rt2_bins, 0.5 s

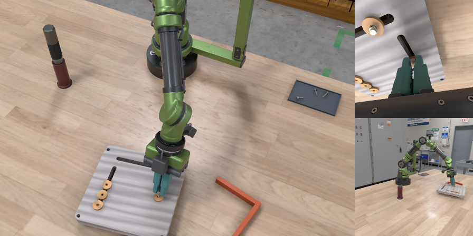R 475 209 66, 35 -1 -94, 0 100 -1, 8. Camera 917 466 957, -57 -28 -77, -44 90 1

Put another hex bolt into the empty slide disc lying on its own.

0 129 129 126 128 128 128 254
